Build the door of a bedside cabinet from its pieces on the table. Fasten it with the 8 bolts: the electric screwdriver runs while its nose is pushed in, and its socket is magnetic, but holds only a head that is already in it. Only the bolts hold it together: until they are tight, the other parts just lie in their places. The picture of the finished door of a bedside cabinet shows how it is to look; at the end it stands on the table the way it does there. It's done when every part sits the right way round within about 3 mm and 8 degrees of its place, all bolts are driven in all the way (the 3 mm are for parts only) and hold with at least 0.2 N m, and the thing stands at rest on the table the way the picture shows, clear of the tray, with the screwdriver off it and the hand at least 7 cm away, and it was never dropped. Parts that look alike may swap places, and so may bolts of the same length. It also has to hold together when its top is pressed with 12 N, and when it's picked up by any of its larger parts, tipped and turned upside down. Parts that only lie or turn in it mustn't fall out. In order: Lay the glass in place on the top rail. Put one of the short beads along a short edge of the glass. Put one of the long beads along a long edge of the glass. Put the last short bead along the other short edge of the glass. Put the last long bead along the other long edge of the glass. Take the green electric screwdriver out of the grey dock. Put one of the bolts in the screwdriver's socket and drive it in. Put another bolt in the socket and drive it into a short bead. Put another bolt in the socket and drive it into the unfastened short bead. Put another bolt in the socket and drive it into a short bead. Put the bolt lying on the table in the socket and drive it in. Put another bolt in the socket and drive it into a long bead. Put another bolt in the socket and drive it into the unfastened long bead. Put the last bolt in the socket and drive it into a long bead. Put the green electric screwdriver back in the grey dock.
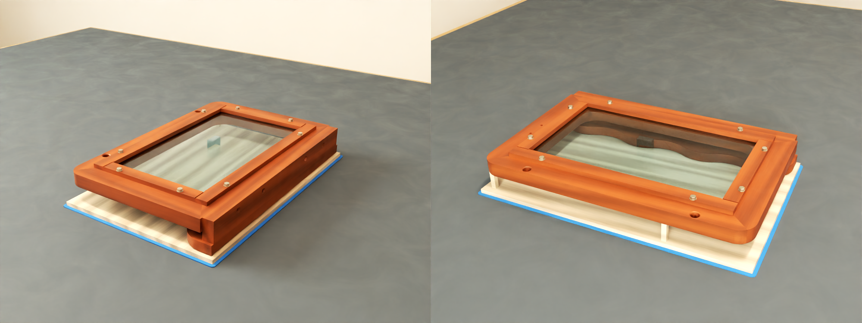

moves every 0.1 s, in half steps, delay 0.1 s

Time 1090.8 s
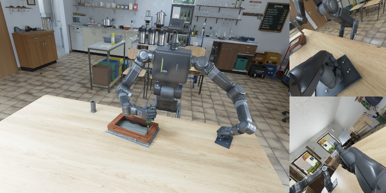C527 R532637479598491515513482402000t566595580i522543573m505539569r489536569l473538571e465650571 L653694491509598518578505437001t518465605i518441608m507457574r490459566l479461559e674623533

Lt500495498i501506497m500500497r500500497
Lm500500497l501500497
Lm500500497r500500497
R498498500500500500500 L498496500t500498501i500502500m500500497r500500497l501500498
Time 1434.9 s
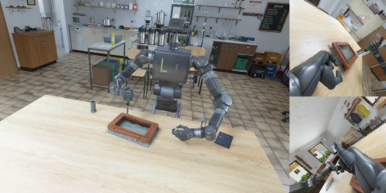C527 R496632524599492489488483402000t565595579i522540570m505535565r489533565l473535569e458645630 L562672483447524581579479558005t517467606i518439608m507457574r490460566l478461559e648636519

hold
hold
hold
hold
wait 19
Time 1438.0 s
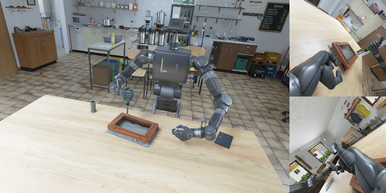C527 R496632524599492489488483402000t565595579i522540570m505535565r489533565l473535569e458645630 L562672483447524581579479558005t517467606i518439608m507457574r490460566l478461559e648636519

R506504502 L536500504490498493500
R506506502 L562502506481496489500
L582506510475494484500
R502502500 L595506511471494482500e588456538
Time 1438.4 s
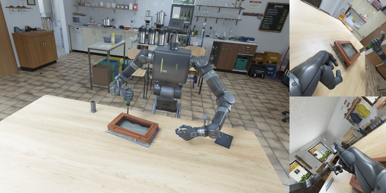C527 R497633524599492489488483402000t565595579i522540570m505535565r489533565l473535569e458646630 L571674484447536577576480562005t517467606i518439608m507457574r490460566l478461559e657633523

R500502502 L601504511469494480500
R500504502 L602504509467494478500
R500506500500500500500 L600506509468494476500
R502506500500500498500i500501496 L599508511468494476500
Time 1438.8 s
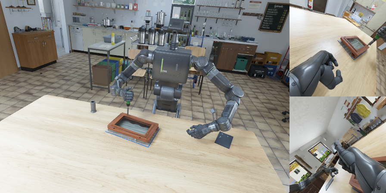C527 R497634524599492489488483402000t565595580i522540570m505535565r489533565l473535569e459647630 L591676486451559564571484569005t517467606i518439608m507457574r490460566l478461559e673623532

R502504500 L599506511469492478500
R502502498 L601506513469492478500
R500502496 L601508513470494476500
R500500496502500498500 L601508513470494476500
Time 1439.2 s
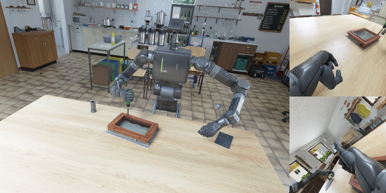C527 R497635524599492489488483402000t565595579i522540569m505535565r489533565l473535569e459647630 L611678487458577548565488575005t517467606i518439608m507457574r490460566l478461559e685610542

R502500496 L601508511470494476500
R504500498 L604508509470494474500
R502500502 L604508509470494474500
R500500504 L598510509472492476500
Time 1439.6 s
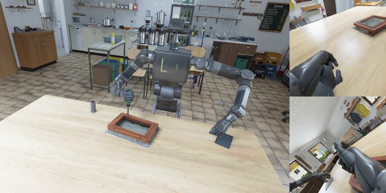C527 R497635524599492489488483402000t565595579i522540569m505535565r489533565l473535569e459647630 L631681488471591529560494580005t517467606i518439608m507457574r490460566l478461559e692595550

R498500504 L592512510474492476500t500499500
R496500500 L578516509477494478500i500502499
R494500498 L562520506481496483500t501496499i501504498m500500497r500499498l500500498
R494500494 L542526503487498489500t501495498i501505498r500500497l501500497
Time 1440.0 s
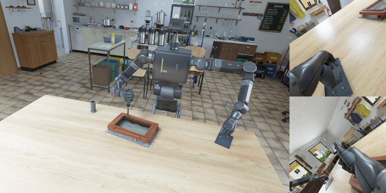C527 R497635524599492489488483402000t565595579i522540569m505535565r489533565l473535569e459647630 L647684489483598513556499583003t517466606i518441607m507456573r490460565l478461559e693583553

R498500494 L522528500t501495498i501505498m500500497r500500497
L506522498498500496500t499502502i499498502m499500500r500500499l501500500
R502500500 Lt499503502m500500502r500500502l500500502
Lm500500502
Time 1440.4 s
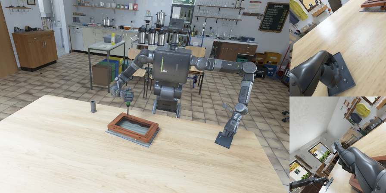C527 R497635524599492489488483402000t565595580i522540569m505535565r489533565l473535569e459647630 L650688489486599510556500583000t518464606i518442607m506457571r490460563l479461558e693585553

L498498500500500500500m500500502r500500502l500500502
Lm500500502r500500501
Lr500500501
hold
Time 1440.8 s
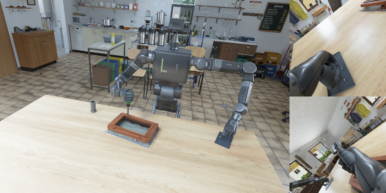C527 R497635524599492489488483402000t565595579i522540569m505535565r489533565l473535569e459647630 L650688489486599510556500583002t517466606i518440608m507457574r490460566l479461560e693585553

hold
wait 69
R500502498 L494502502t500498500i500502500
R500504500 L483508509t501498499i501503499m500500499r500500499l500500499
R500506500 L477516512t501495498i501505497m500500497r500500497l500500497
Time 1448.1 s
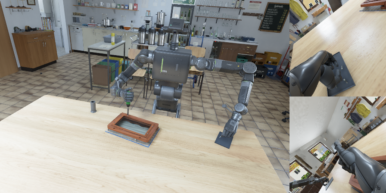C527 R497635524599492489488483402000t565595579i522540569m505535565r489533565l473535569e459647630 L649689490486599510556500583000t517464606i518442608m507457574r490460566l479461559e693586553

R500510500 L481522513t501494497i501506497
R498510498 L490520505m500500497r500500497l501500497
R498510498 L494516500m500500497r500500497l501499497
R498510498 L496510498t500498500i500502500m500500497r500500497
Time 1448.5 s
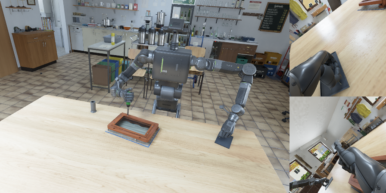C527 R497636524599493489488482402000t565595579i522540569m505535565r489533565l473535569e460647630 L647693492486599510556500583000t518459604i519447606m507457570r490460562l479461556e693589552

L496506498t500498500i500503500m500500497r500500497l500500498
R498508498 L500502496t500497499m500500497r500500497l500500498
R498508498 L507500492t500496499i501504499m500500497l500500498
L513498489498500500500i501504498m500500497r500499498l500499498
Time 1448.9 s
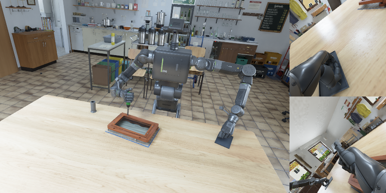C527 R497636524599493489488482402000t565595579i522540569m505535565r489533565l473535569e460647630 L648694491486599510556500583000t518459605i519447607m507457566r490460558l479460553e693590552

R496508498 L517498487m500500497
L517498485t500495498m500499498r500499499l500499499
R496508498 L517498485r499499499l500499499
L515498485m500499499
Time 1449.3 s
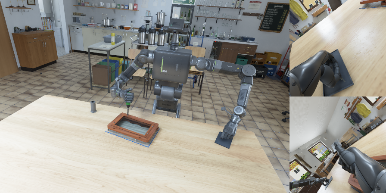C527 R497636524599493489488483402000t565595579i522540569m505535565r489533565l473535569e460647630 L651694489486599509556501583000t518459605i520447607m507456563r490459557l479459551e693590552

L515498487i500505498m500499499r499499499
L515498485r500499499
R496508498 L515498485r500498499
L517498485i501505497
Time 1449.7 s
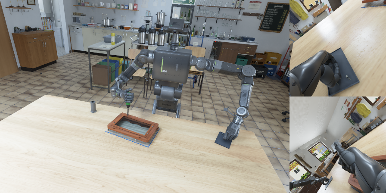C527 R497637524599493489488483402000t565595579i522540569m505535565r489533565l473535569e460647630 L654694487486599509556501583000t518459605i519448607m507455562r490458556l478459551e693591552

R498510498 L517498485t501495497
L515498485
L513500487
L509498491t501496498i501504498
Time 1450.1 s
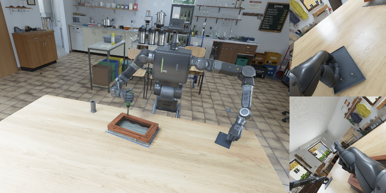C527 R497637524599494489488483402000t565595579i522540569m505535565r489533565l473535569e460647629 L658694484486599509556501583000t518459605i519448607m507455562r490457556l478459551e692592551

R496510498 L504496494t501495497i501505497
L498488496t501496498i501504498m500500501r500500501l500500501
R496510498 L496482498t500500499i500500499m500501505r500501502l500500503
L498476494502500500500t500505500i499495500m500503508r500501505l501502507
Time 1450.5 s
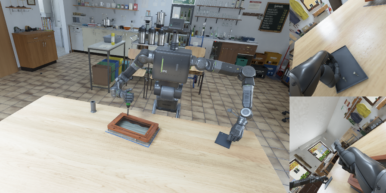C527 R497637524599494489488483402000t565595579i522540569m505535565r489533565l473535569e460648629 L659692484486599509556501583000t518459605i519447607m507456565r490457557l478459553e693591552

L503476486502500504500t500508502i499492501m500501507r500502505l500501505
R498510498 L505478480502500506500t500507502i499493501m499500505l500501503
L505484480t500504501m499499504r500500502l500500502
L503490484500500504500m500500502r500500502
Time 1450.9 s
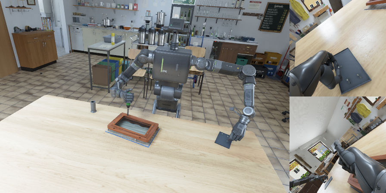C527 R498637524599494489488483402000t565595579i522540569m505535565r489533565l473535569e460648629 L660688481483598509556502583003t518466607i518440608m506457572r490459562l478460557e693591551

Lm500500502r500500502
Lr500500502l500500501
Lr500500502
Lm500500501
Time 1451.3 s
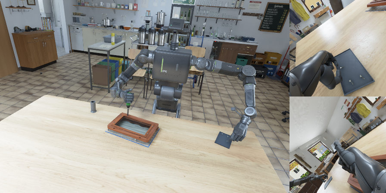C527 R498637524599494489488483402000t565595579i522540569m505535565r489533565l473535569e460648629 L660688480482598509556503583004t518467607i518439608m506457573r490459564l478460559e692591551

Lr500501501l501501501
Lr500501501
Ri500501496m500503495r499502495l500501497
Rm500503494
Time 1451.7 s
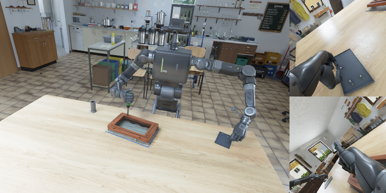C527 R497637524599494490489483402000t565595579i522540569m505535565r489533564l473535569e460648629 L660688480482598509556503583004t518467607i518439608m506457574r490460566l479461560e692591551

hold
hold
hold
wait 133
L498500498502502498500
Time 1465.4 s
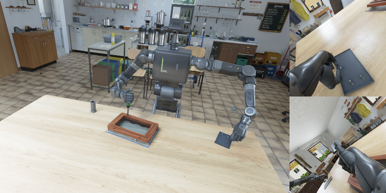C527 R497637524599494489488483402000t565595579i522540569m505535564r489533564l473535569e460648629 L660688480482598509556503583004t518467607i518439608m506457574r490460566l479461560e692591551

L498500496502510498500
L497498492500522498500i500501499
L497498490500530498500i500501500
L495498490500536496500
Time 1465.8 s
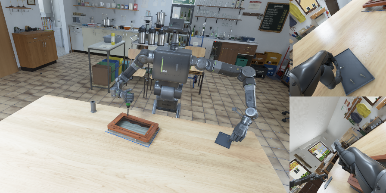C527 R497637524599494489488482402000t565595579i522540569m505535564r489533564l473535569e460648629 L660688479484598511565502576004t518467607i518440608m506457574r490460566l479461560e692595550

L493498489500538496500
L493498489500538496500
L495500490500536496500t500499500e486530475
L495500488500534496500
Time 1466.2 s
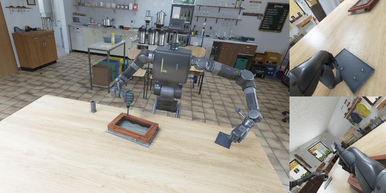C527 R497637524599494489488483402000t565595579i522540569m505535564r489532564l473535569e460648629 L659688478490598515582500558003t518467607i518440608m506457574r490460566l479461560e690601547

L497498490500528498500
L496500494500522498500
hold
hold
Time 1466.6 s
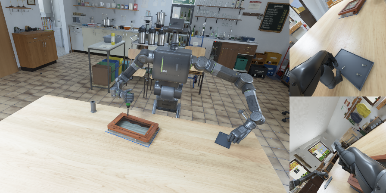C527 R497637524599494489488483402000t565595579i522540569m505535564r489532564l473535569e460648630 L659688477493599516589499545003t518466607i518440608m506457574r490460566l479461560e687605543

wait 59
L496500498t499497500i500503500
L496506498t500499499i500503499l500500499
L496514498498500500500t500496498i501505498m500500497r500500497l500500498
L496518500t501495497i501506497l501500497
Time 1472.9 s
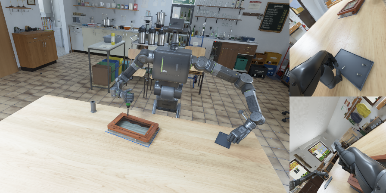C527 R497637524599494489488483402000t565595579i522540569m505535564r489532564l473535569e460648629 L659689476493599516589499545000t517464606i518442608m506457574r490460566l479461559e687605543

L496518500m500500497r500500497
L498514500500500502500t501496498i501504498m500500497r500500497l501500497
L500512500t500497499m500500497r500500497
Li500503499m500500497r500500497l500500498
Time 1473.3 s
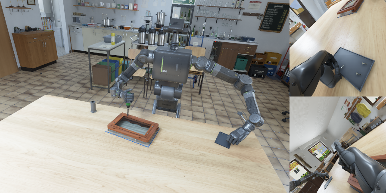C527 R497637524599494489488483402000t565595579i522540569m505535564r489532564l473535569e460648629 L659692477492599515590500545000t518460604i519447605m506457570r490460562l480461556e686608543

L496504500t500497500m500500497r500500497l500500498
L494502506m500500497l500500498
L491502511t500496499i500503499m500500497r500499497l500499498
L491500515m500500497
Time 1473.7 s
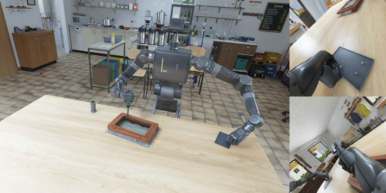C527 R497637524599494489488483402000t565595579i522540569m505535564r489532564l473535569e460648630 L658693477492599515590501545000t518459605i519448606m506457566r490460559l479461553e687607543

L489498517i501504499m500499498l500499499
L489498517r500499499l500499499
L489498517t501496498m500499499
L491500517m500499499r499499499l500499499
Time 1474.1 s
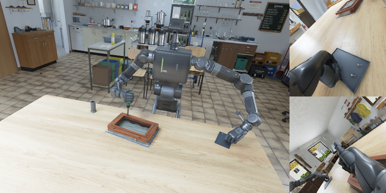C527 R497637524599494489488482402000t565595579i522540569m505535564r489532564l473535569e460648629 L657693481492599515590500544000t518459605i520448607m506456563r490459557l479460552e688605545

L491500517i500504498r499499499l500499499
L489498515t500495498r499499499
L489498515r500499499
L489498515
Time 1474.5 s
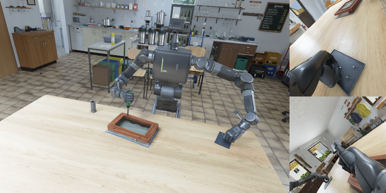C527 R497637524599494489488482402000t565595579i522540569m505535564r489532564l473535569e460648629 L655693484492599515590500545000t518459605i519448607m506455562r490458556l478458551e689602547

L489498513t501497499i501503499r500499500
L494496506t501495498i501504498
L498490498500502498500t501496498
L500480496500504500500t500499499i500500499m500501504r500501502l500501501
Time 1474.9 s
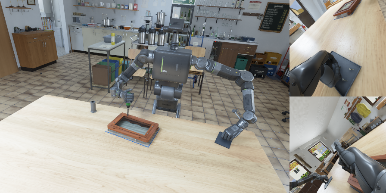C527 R497637524599494489488482402000t565595579i522540569m505535564r489532564l473535569e460648629 L654693487492599515590500545000t518459606i520448607m506455562r490457556l478458551e690601548

L498472494502510500500t500505500i499495500m500500507r500501504l501502505
L494474494502524502500t500508501i499492501m500501510r500502509l501502508
L493484489504534502500i499493501m500501508
L493490487504540502500r500501505
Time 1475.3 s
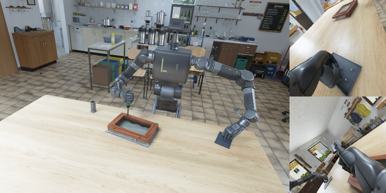C527 R497637524599494489488482402000t565595579i522540569m505535564r489532564l473535569e460648629 L654689486494598517595501532002t518465606i519441608m506457572r490459564l479461558e689602546

L493492487504538502500m500500502l500500502
L493492491502534502500r500501501
L494494494502524500500
Lr500500501
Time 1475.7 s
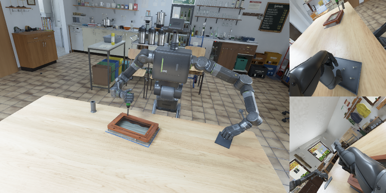C527 R497637524599494489488483402000t565595579i522540569m505535564r489532564l473535568e460647630 L653688484496598519599502512004t518467607i518440608m507457574r490460566l479461560e685608541

L498498498502504500500
hold
hold
L496500498
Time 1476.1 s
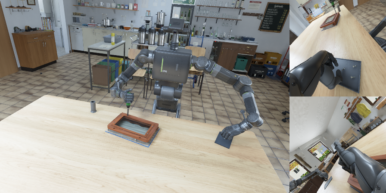C527 R498637524599494489488482402000t565595579i522540569m505535564r489532564l473535569e460648630 L653687484496598520600502508004t518467607i518440608m507457574r490460566l479461560e685609541

hold
hold
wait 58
L498504502500492498500
L500510506500484498500i500501500
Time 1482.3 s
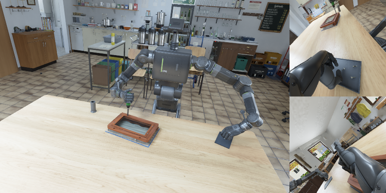C527 R497637524599494489488483402000t565595579i522540569m505535564r489532564l473535569e460648630 L653688484496598520599502510004t518467607i518439608m507457574r490460566l479461560e685609541

L501514512500478498500t500499500
L503516512500476498500
L499518508500480500500
L500516504500488500500
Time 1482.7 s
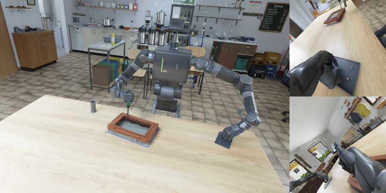C527 R498637524599494489488482402000t565595579i522539569m505535564r489532564l473535569e460648630 L654691486494598519597501524003t518466607i518440608m507457574r490460566l479461560e687606544

L496514502
L498510500
L496510498
L498508498
